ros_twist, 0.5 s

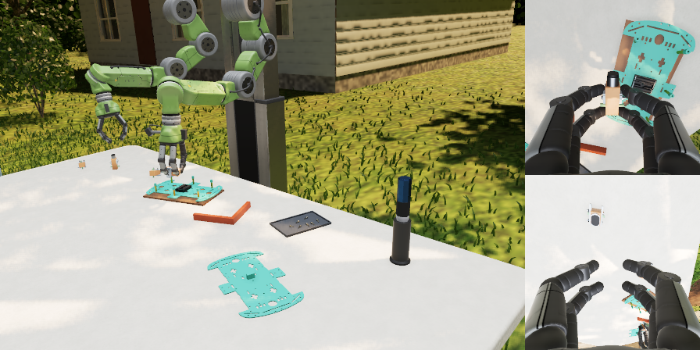R 439 -208 141, 2 29 -96, -92 39 10, 33, tips 18 -26 145, 18 22 144, -18 22 145, -18 -22 145. L 457 235 109, 10 2 -100, -83 -55 -9, 19, tips 18 17 147, 18 -18 146, -18 -15 146, -18 14 146. Base. Camera 1157 1428 550, -64 -70 -33, -72 69 -5

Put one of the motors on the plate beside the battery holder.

right_twist: {linear: {x: -0.025, y: -0.134, z: -0.040}, angular: {x: -0.48, y: 0.08, z: -0.31}}
right_gripper: {position: 0.042}
right_thumb: {thumb_x: 0.000, thumb_y: -0.017, thumb_z: 0.006}
right_index: {index_x: 0.000, index_y: 0.029, index_z: 0.009}
right_middle: {middle_x: 0.000, middle_y: 0.031, middle_z: 0.009}
right_ring: {ring_x: 0.000, ring_y: -0.031, ring_z: 0.009}
left_twist: {linear: {x: -0.059, y: 0.035, z: -0.080}, angular: {x: 0.52, y: 0.05, z: -0.29}}
left_gripper: {position: 0.004}
left_thumb: {thumb_x: 0.000, thumb_y: 0.000, thumb_z: 0.000}
left_index: {index_x: 0.000, index_y: 0.000, index_z: 0.000}
left_middle: {middle_x: 0.000, middle_y: 0.000, middle_z: 0.000}
left_ring: {ring_x: 0.000, ring_y: 0.002, ring_z: 0.003}
cmd_vel: {linear: {x: 0.000, y: 0.000}, angular: {z: 0.000}}
